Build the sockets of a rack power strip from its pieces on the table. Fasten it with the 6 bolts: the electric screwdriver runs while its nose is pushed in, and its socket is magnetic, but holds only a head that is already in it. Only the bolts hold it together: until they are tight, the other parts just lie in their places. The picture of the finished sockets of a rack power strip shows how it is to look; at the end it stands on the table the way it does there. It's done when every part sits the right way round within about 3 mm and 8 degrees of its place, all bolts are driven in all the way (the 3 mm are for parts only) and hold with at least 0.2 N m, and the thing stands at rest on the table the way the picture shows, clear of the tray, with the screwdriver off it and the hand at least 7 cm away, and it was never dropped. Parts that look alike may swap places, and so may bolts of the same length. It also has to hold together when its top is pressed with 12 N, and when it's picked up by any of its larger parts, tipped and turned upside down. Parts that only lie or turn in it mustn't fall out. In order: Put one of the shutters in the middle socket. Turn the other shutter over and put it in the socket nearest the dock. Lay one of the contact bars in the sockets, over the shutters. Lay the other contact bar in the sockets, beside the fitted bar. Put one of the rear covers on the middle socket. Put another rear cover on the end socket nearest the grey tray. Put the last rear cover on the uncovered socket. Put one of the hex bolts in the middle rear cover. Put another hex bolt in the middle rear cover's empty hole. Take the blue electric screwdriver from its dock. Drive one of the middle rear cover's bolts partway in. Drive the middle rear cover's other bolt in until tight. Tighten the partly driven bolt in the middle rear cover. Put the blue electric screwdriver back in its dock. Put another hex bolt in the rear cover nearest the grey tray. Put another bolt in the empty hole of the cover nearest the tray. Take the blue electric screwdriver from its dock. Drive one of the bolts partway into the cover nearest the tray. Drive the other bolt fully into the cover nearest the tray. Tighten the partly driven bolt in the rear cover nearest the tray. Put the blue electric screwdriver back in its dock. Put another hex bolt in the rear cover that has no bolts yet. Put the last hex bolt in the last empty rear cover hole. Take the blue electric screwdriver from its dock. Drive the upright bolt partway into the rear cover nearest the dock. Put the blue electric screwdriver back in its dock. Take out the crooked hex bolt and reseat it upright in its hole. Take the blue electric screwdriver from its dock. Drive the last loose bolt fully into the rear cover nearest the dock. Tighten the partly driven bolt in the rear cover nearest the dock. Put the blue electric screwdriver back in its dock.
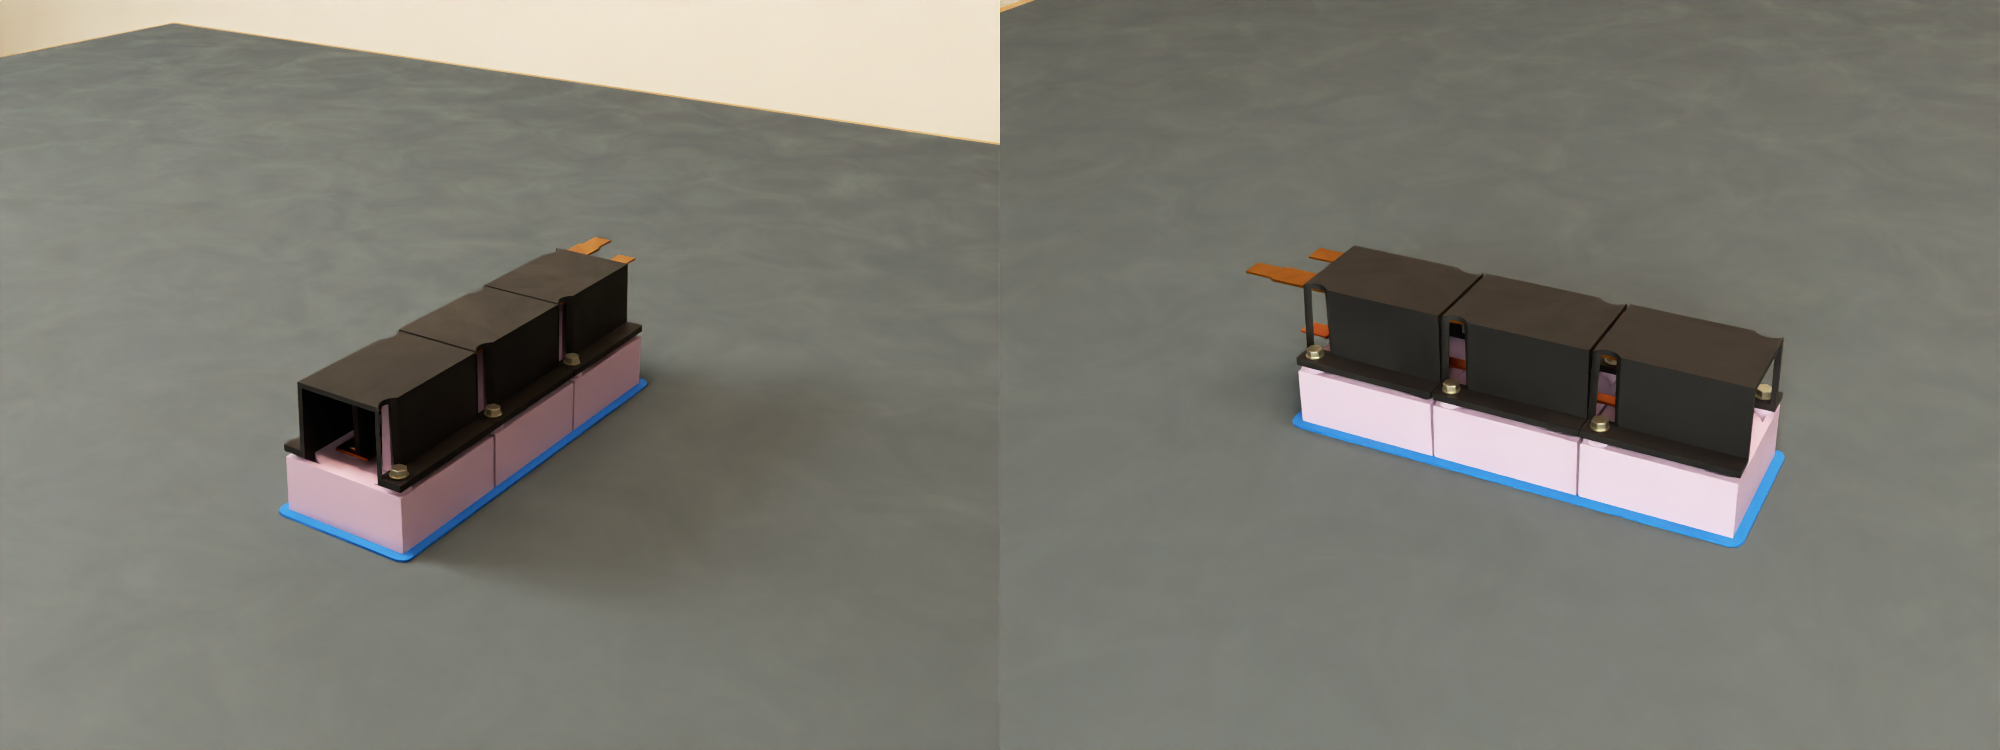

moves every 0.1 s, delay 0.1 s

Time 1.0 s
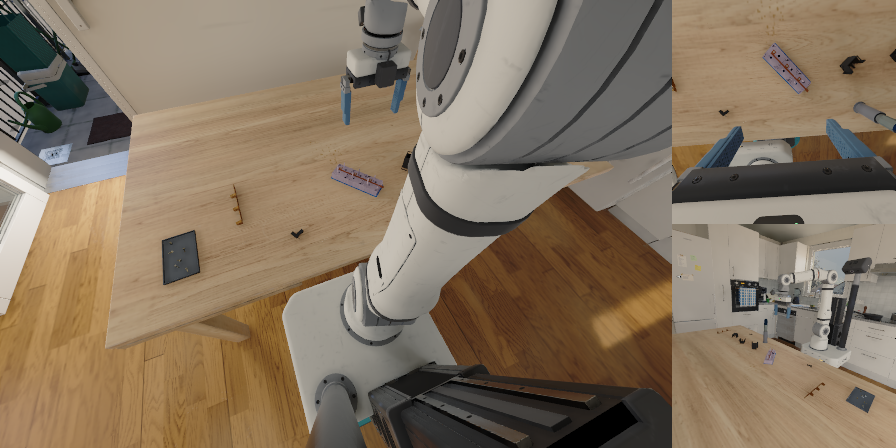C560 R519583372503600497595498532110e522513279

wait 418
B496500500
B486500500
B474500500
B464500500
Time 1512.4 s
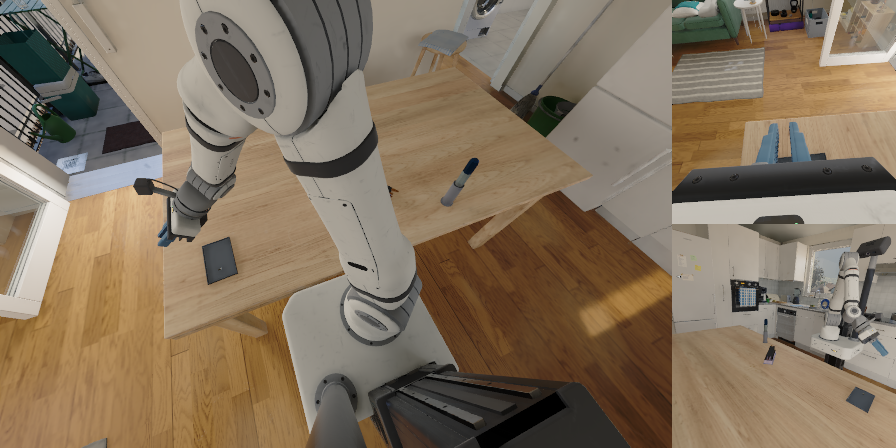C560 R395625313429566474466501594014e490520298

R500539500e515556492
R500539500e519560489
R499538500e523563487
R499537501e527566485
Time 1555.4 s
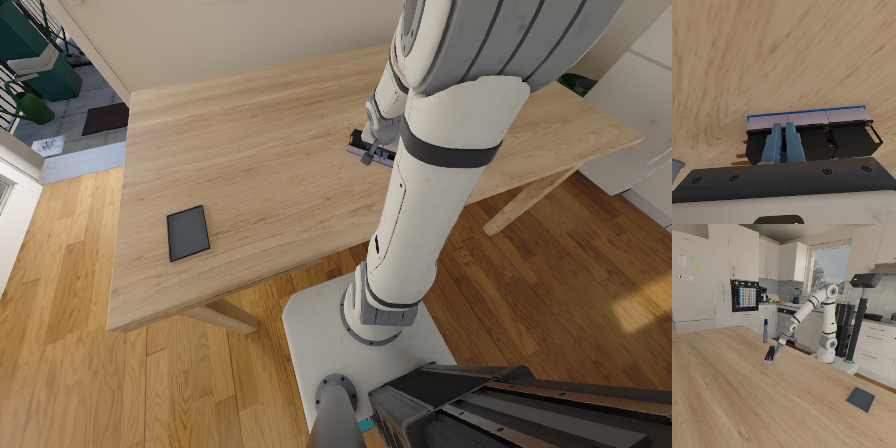C560 R536630387519589542412496548005e523514297

R500501501503500499500
hold
hold
hold
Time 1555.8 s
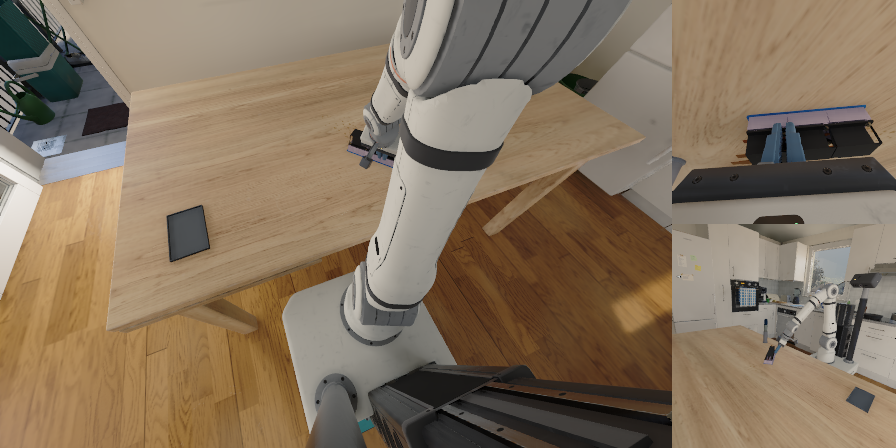C560 R536630387520587545412495548005e523514296

hold
hold
hold
hold
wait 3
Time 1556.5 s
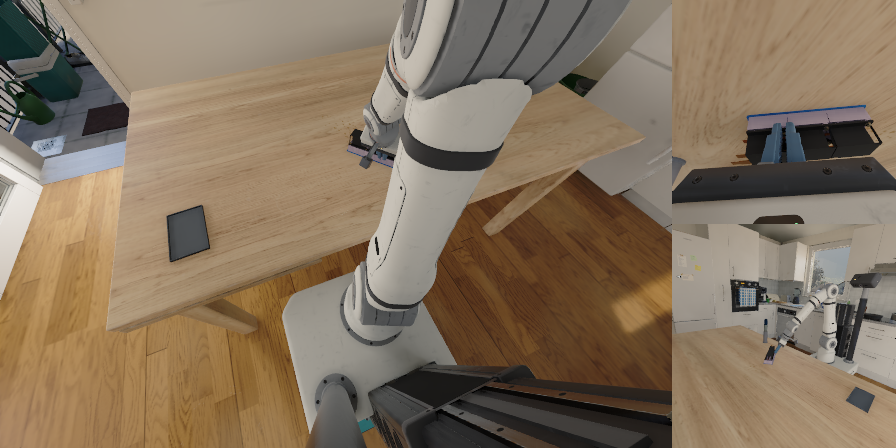C560 R536630387520587545412495548005e523514296

hold
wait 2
R501500501498500500500
R501500501496500500500
R500501501495500501500
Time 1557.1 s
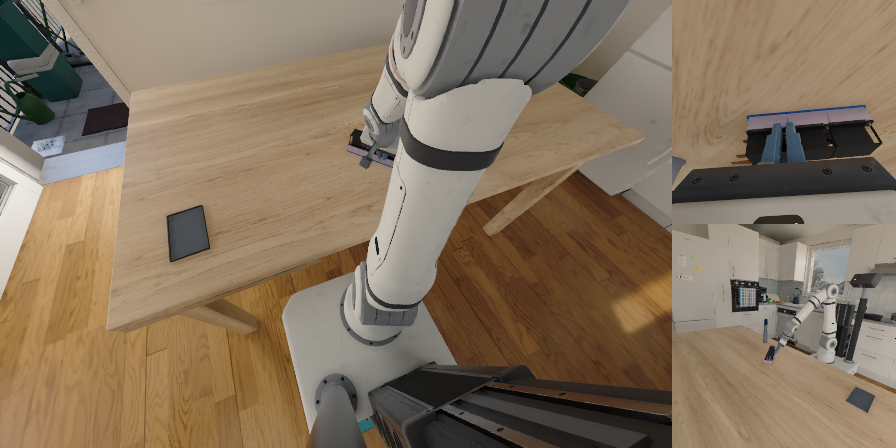C560 R536630387520588544412496548005e523514297

hold
R500501500
R500501500499500500500
hold
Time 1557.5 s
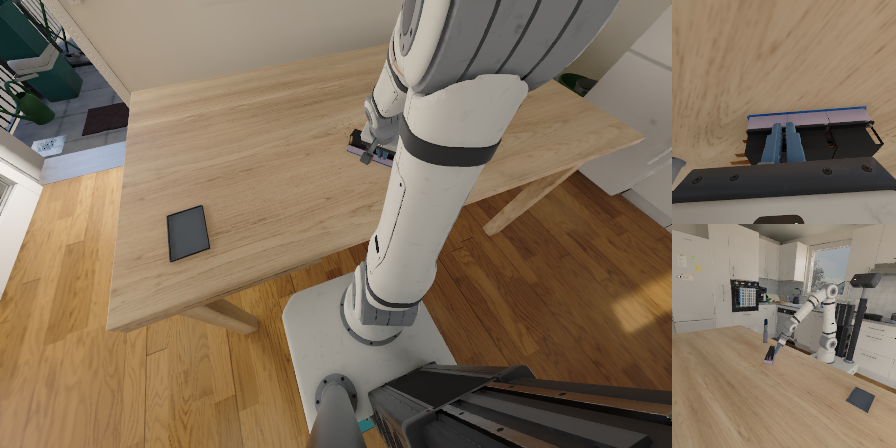C560 R536630387519590540412497548005e523514298

hold
hold
hold
hold
hold
hold
hold
hold
hold
hold
R500500500
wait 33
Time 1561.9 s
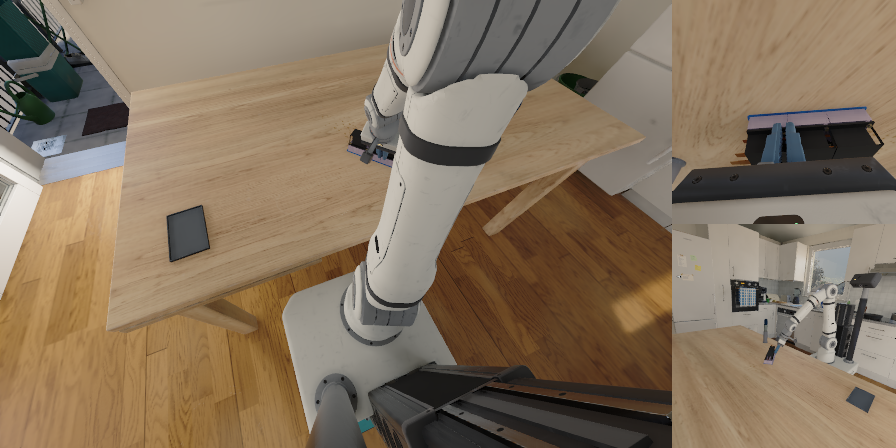C560 R536630387519590539412498548006e523515298

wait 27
R500500500500500500509
hold
R500500500500500500509
R500500500500500500509
R500500500500500500509
R500500500500500500509
hold
R500500500500500500509
hold
hold
hold
hold
hold
R500500500500500500515
R500500500500500500508
hold
hold
hold
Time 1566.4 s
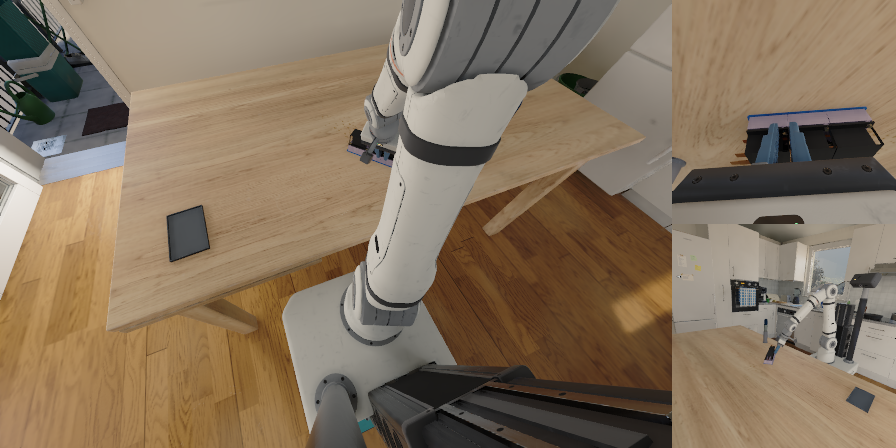C560 R536630387519590539412498548014e523515298

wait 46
R499498499
R498495497
R497491495
R496486493
R495481490500502500500
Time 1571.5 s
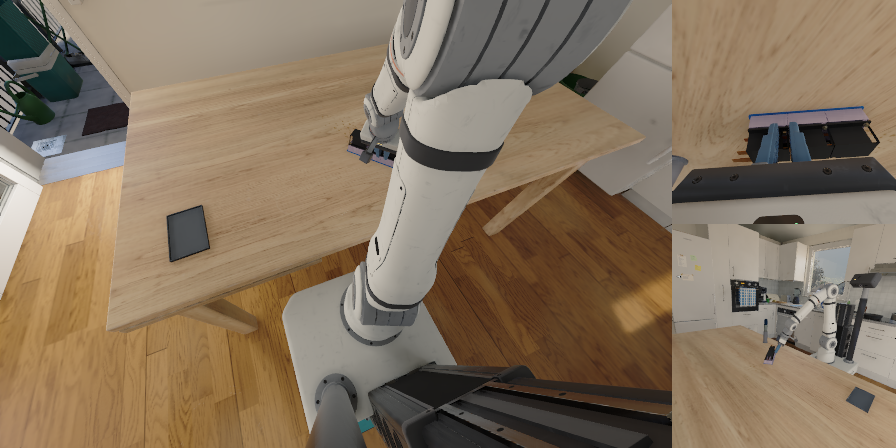C560 R535628386519590539412498548014e523514295

R497478488500504501540
R502480490501509503540
R508483493501515504540
R513486496501521506534
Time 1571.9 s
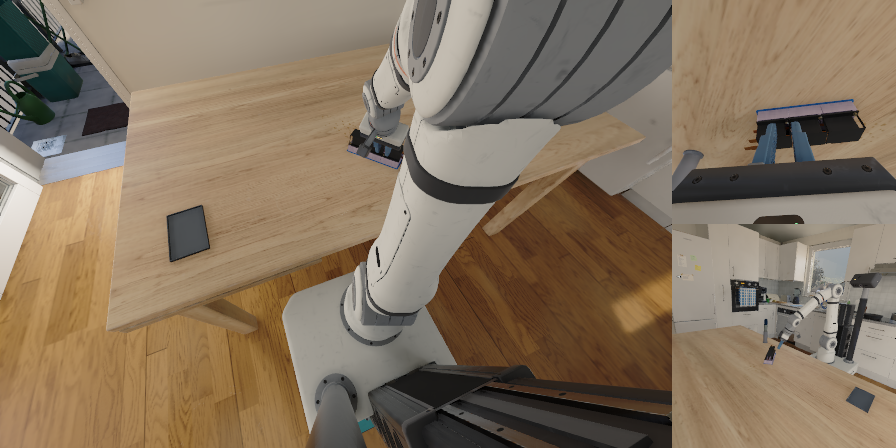C560 R534619382520590539416496554024e522513286

R516488499502525507500
R517490501502526507500
R517491501502527506500
R518491501502527506500
